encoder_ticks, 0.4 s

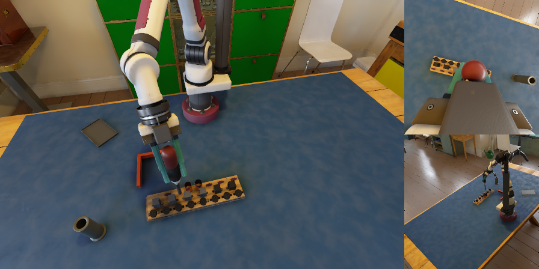R joints 27 15 112 25 39 -75, 430 -132 215, 49 10 -87, 21 -98 0, 31. Camera 654 -95 614, -63 9 -77, 18 98 -3
2353,2222,3322,2328,2488,1194,31

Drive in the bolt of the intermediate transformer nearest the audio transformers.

2307,2248,3397,2461,2424,1047,1
